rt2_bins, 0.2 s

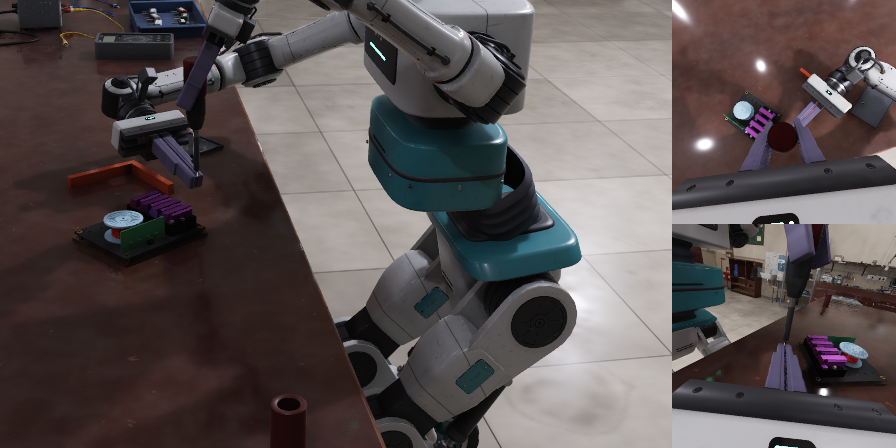R 448 -19 53, -42 87 -26, 90 44 1, 1. L 455 -11 198, 42 -8 -90, -19 -98 0, 37. Base. Camera 589 1675 758, -20 -88 -42, -98 21 4

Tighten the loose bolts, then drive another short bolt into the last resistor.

0 128 128 128 128 128 128 255 129 130 127 128 129 158 204 128 128 128
